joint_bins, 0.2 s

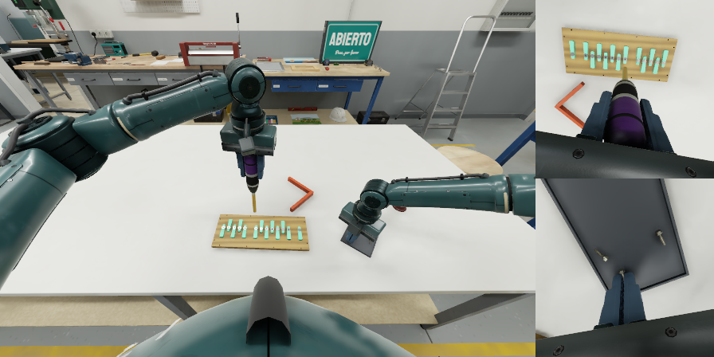R joints 90 50 -124 100 83 -57 -80, 432 -271 16, 0 0 -100, -74 -67 0, 2. L joints 90 19 -77 91 89 -103 62, 465 40 267, 3 0 -100, 17 99 1, 32. Torso joints 389. Base. Head 0 42. Camera 113 0 563, 74 0 -67, 0 -100 0

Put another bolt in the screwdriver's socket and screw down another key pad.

132 131 131 133 131 123 132 0 128 128 128 127 129 127 126 0 128 128 128 128 128 128
